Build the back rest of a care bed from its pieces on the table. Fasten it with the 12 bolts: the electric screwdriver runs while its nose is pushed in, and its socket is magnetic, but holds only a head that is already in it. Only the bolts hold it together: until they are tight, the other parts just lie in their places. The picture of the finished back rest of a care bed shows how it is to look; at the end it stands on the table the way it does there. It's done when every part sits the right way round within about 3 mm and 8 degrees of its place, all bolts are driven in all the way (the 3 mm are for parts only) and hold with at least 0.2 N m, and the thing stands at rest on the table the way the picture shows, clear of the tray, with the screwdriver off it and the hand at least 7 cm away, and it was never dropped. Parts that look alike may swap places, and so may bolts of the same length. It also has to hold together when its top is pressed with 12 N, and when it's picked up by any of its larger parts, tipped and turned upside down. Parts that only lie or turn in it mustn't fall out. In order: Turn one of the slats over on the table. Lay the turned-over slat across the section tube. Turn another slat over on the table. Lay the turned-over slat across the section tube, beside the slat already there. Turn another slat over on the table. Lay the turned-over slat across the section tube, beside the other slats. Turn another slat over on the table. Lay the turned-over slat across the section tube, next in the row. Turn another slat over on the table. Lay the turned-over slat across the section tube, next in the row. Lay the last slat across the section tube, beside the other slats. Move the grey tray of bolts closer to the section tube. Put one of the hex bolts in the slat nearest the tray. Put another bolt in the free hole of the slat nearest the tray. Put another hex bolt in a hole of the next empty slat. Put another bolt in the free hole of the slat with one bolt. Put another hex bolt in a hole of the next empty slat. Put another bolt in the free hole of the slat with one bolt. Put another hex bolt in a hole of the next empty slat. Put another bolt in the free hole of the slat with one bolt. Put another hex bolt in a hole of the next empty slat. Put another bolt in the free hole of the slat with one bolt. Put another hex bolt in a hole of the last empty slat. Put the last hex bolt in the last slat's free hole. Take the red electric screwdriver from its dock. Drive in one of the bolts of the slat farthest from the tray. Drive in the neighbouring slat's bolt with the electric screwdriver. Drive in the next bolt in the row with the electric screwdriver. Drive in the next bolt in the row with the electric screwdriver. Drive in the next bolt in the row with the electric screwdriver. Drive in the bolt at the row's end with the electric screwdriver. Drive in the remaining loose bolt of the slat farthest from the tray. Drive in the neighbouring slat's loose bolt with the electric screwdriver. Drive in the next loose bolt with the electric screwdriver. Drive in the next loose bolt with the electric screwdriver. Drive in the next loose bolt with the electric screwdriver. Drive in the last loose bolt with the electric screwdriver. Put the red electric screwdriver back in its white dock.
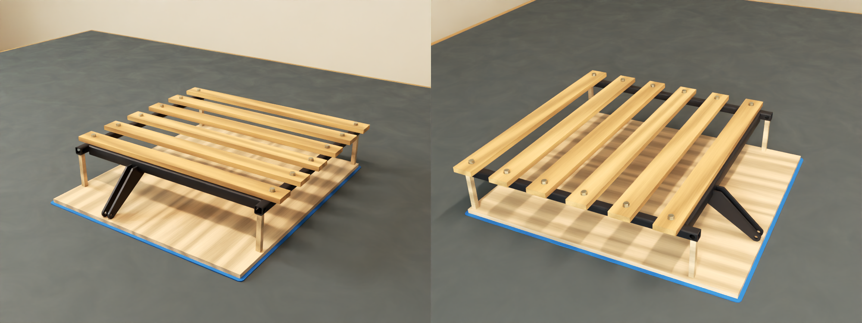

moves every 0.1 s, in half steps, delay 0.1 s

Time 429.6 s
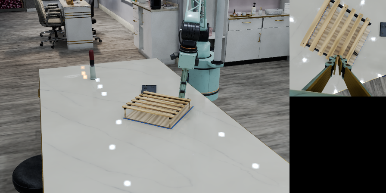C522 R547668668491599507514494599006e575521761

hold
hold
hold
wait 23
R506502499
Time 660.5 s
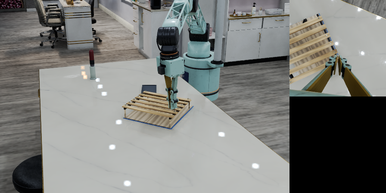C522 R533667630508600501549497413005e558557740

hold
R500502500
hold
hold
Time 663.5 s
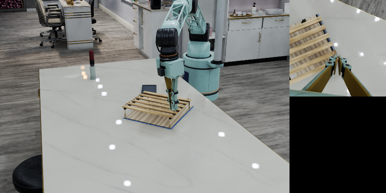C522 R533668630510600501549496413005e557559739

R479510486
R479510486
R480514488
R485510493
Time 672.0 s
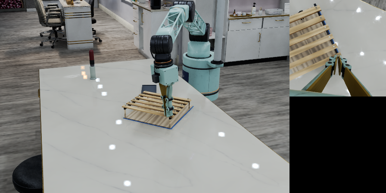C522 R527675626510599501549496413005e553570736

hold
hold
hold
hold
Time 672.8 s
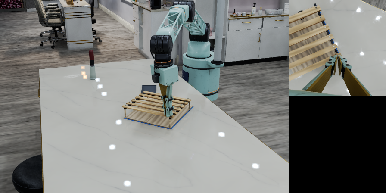C522 R527675626510599501549496413005e553570736

hold
hold
hold
hold
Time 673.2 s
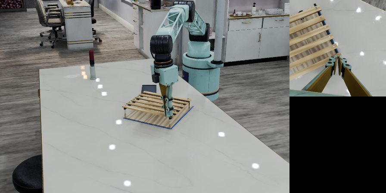C522 R527675626510599501549496413005e553570736

hold
hold
hold
hold
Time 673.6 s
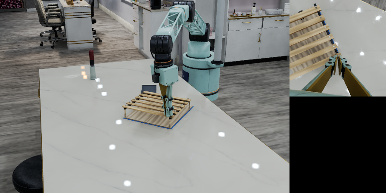C522 R527675626510599501549496413005e553570736

hold
hold
hold
hold
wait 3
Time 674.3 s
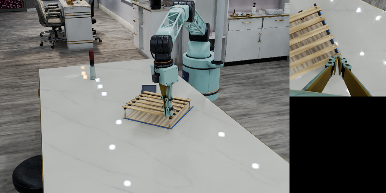C522 R527675626510599501549496413005e553570736

hold
hold
hold
hold
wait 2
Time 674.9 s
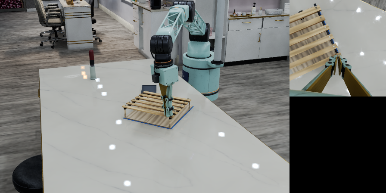C522 R527675626510599501549496413005e553570736

hold
hold
hold
hold
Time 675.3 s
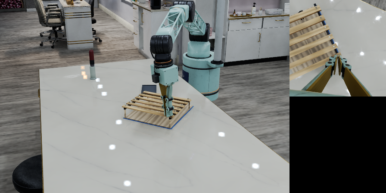C522 R527675626510599501549496413005e553570736

hold
hold
hold
hold
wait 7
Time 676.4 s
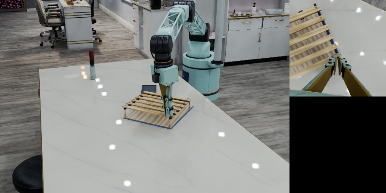C522 R527675626510599501549496413005e553570736

hold
hold
hold
hold
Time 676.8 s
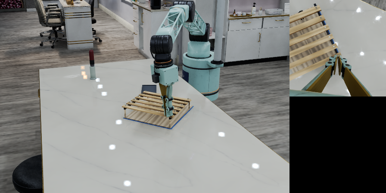C522 R527675626510599501549496413005e553570736

hold
hold
hold
hold
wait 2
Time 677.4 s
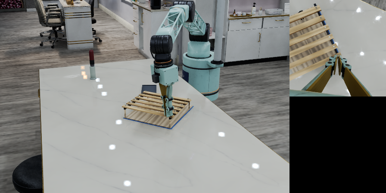C522 R527675626510599501549496413005e553570736

hold
hold
hold
hold
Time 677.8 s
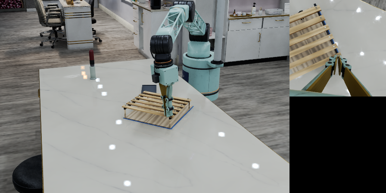C522 R527675626510599501549496413005e553570736

R499498498500500500514
R499498498500500500505
hold
hold
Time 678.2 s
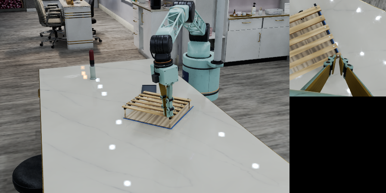C522 R527674626510599501549496413011e553570736

hold
R498494501
R496486505500502500500
R489472517500506500500
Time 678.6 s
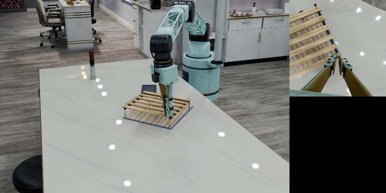C522 R526674626510599501549496413011e553570736

R479462532500512500540
R469458551500518500540
R461460567500522500540
R452462579501526502536
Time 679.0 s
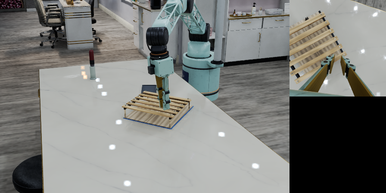C522 R521666635510600500539496408035e551558742

R447464582503526501500
R447466582503526501500
R448464581503526501500
R449464582504524500500
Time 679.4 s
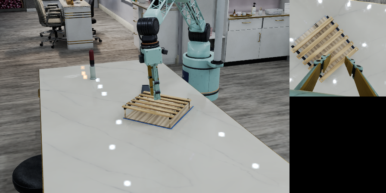C522 R510658653509600497520495402064e547538756

R447470582504524500500
R447474582505526502500
R447474582505526502500
R447474582504524500500
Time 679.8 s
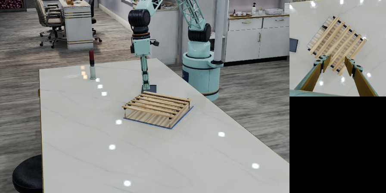C522 R498652671508600496500496400064e542524770

R445476583504524500500
R446474584505526502500
R448476583505526502500
R449478582504526503500
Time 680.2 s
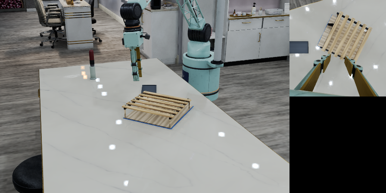C522 R486646690507600495480497402064e538514783

R447480582505526502500
R446480580505524502500
R443482579504526500500
R447480582504526500500
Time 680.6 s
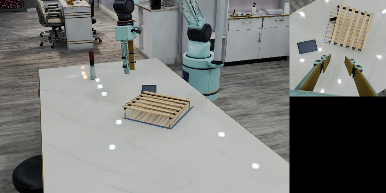C522 R475642708506600495461497408064e535506795

R450480580505526502500
R450478580504526503500
R448480583504524503500
R444484585505524502500
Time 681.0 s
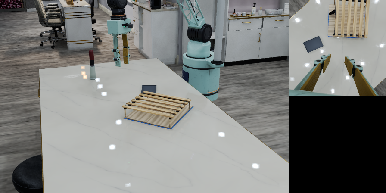C522 R463637726504600494443498418064e532500807

R444486585505526502500
R445486587504526500500
R448484588504526500500
R447484586505526502500
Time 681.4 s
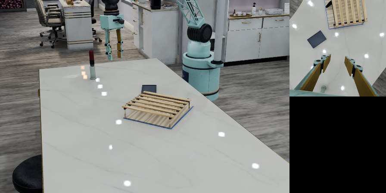C522 R451634746504600495427499431064e528496818

R448484581505524502500
R447484582505524502500
R445486583505526502500
R447490582504526503500
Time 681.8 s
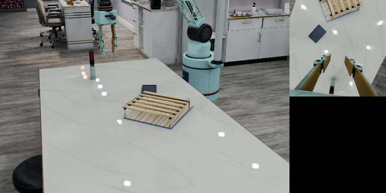C522 R440630764503600496415500447064e525494827

R448494583504526503500
R449494585505526502500
R449494582505526502500
R448496583505526502500
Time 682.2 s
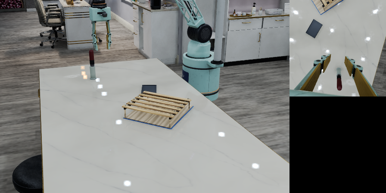C522 R428629783501600497406500465064e521493836

R444498585505526502500
R444500585504524503500
R449502585504524503500
R449510582504526503500
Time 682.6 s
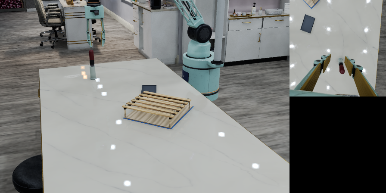C522 R416628802501600498401500484064e515494844

R449518578505524502500
R460518561505518502500
R476516536504510503500
R490510515504504503500
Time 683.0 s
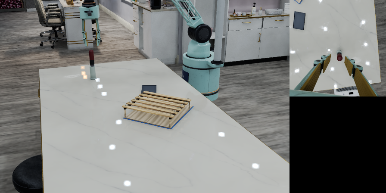C522 R407631818501600499400501500064e509497851

hold
R499500498501500502500
R500498500
hold
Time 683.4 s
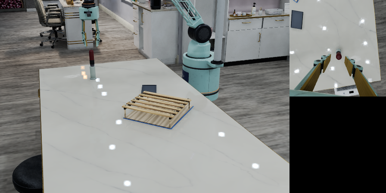C522 R406632819500600500400500502064e508497851

hold
hold
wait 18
R500502500
R498508501
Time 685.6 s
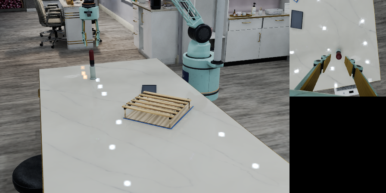C522 R406632819500600500400500502064e508497851

R496516502
R495534503
R494550506500500500482
R492568507
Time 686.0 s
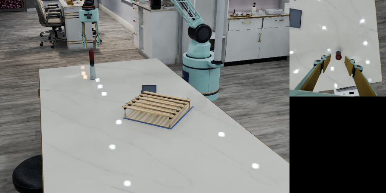C522 R405638819500600500400500501064e506499851

R497578506
R500578504
R502570504
R501554502
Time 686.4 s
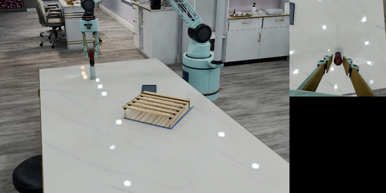C522 R405655820501600500400501501046e499504850

R498540501
R498524501
R500514500
hold
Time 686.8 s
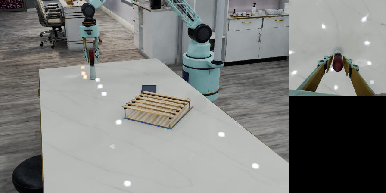C522 R404663821501600500400501501046e495508849

hold
hold
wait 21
R500500500500500500469
hold
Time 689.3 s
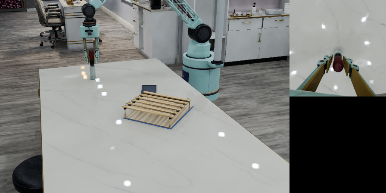C522 R405663821500600500400500502046e495508849

hold
hold
hold
hold
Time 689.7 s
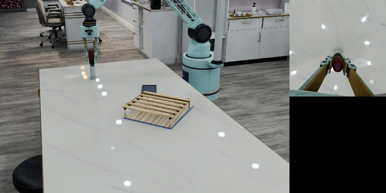C522 R404663821500600500400500502032e495508849

R502498499
R502492499
R501482497
R499468498
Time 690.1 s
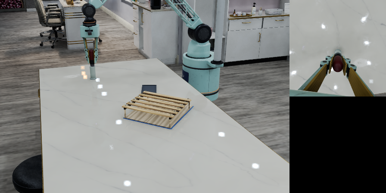C522 R405662820500600500400500502032e496507849

R497458499
R498452501
R499450503
R500452500
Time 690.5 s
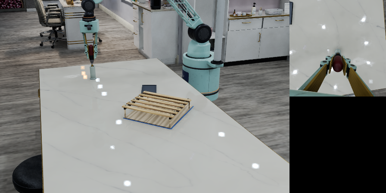C522 R404653820500600500400500501032e499505850

R500452500
R499456498
R499456498
R499452498
